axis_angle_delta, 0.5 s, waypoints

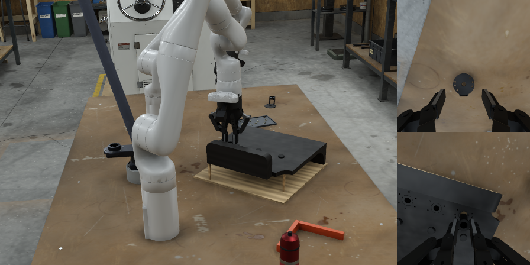R 283 -35 137, 0 0 -100, -91 41 0, 22. L 349 751 66, -28 -19 -94, 58 -82 0, 66. Camera 100 -1606 814, 5 92 -38, 100 -7 -4

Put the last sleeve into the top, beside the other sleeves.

right position: 0.1 -0.1 -0.6; gripper: 0.0
